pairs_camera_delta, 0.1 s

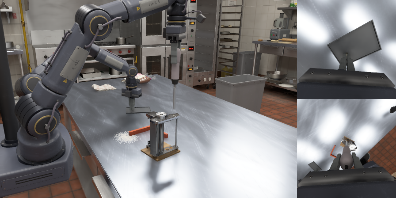R 99 -145 956, 0 96 30, -33 28 -90, 35. L -97 53 1540, 1 96 29, 89 13 -44, 2. Base. Camera 529, 0 -96 -30

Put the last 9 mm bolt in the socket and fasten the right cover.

R: position x=+0 y=-1 z=+0 rotation rx=+0.0 ry=+0.0 rz=-0.2 grip=-10 | L: position x=+4 y=-13 z=-22 rotation rx=-2.6 ry=+5.6 rz=+0.4 grip=-2 | base forward=+0 left=+0 turn_left=+0.0
